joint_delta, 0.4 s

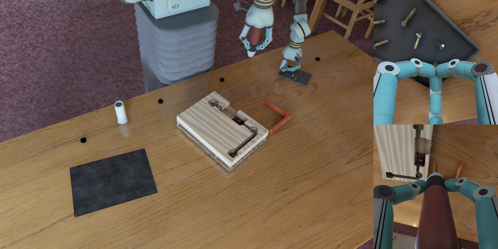R joints 116 -3 -99 60 -101 116 120, 528 69 372, 0 0 -100, 11 99 0, 26, tips 0 -22 145, 20 11 146, -15 8 144. L joints 73 75 -103 103 -123 73 -69, 383 457 3, 0 0 -100, 16 -99 0, 0, tips 0 7 132, 7 -5 132, -7 -4 132. Torso joints 356. Base. Camera 1208 -554 1002, -56 30 -77, 45 89 1

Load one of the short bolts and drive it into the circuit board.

R501501500500500501499485t501526486i468474471m516489490 L551527519538497579468500t500497498i496503497m503502497 B500500500
